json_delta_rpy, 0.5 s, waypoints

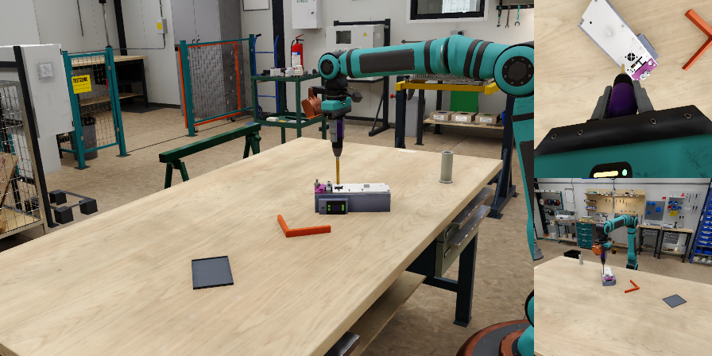R 717 -204 985, -2 0 -100, 18 98 0, 34. Base. Camera 190 1312 1361, 44 -85 -30, -89 -45 -5

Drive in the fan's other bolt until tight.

{"arm": {"position": {"x": -4.5, "y": 8.9, "z": 60.0}, "rotation": {"roll": 0.1, "pitch": 0.0, "yaw": 0.9}, "grip": 0.01}, "base": {"forward": -0.1, "left": -0.6, "turn_left": 0.0}}
